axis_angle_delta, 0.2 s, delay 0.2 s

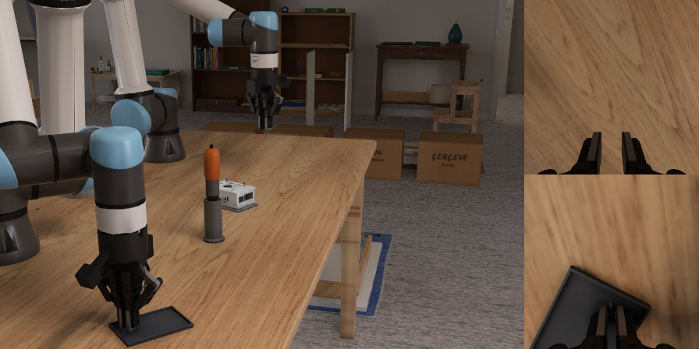R 458 -652 29, 0 1 -100, -98 22 0, 6. L 446 260 171, 1 1 -100, 87 -50 1, 18. Camera 910 -1527 524, -25 93 -27, 97 26 0

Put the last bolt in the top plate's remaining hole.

right position: 0.5 -0.2 -0.2; gripper: 1.2
left position: 0.0 0.0 0.0
